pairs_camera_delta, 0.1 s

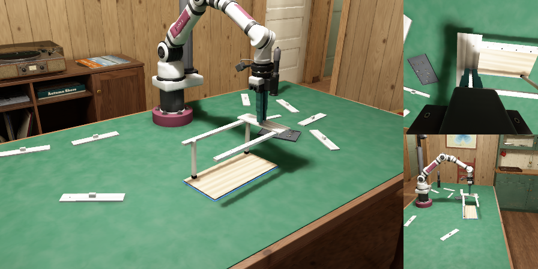R 188 -53 1130, 5 91 42, -74 32 -60, 7. Camera 570, 0 -91 -41

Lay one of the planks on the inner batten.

position x=+0 y=+2 z=+1 rotation rx=+0.1 ry=+0.0 rz=+0.0 grip=+14
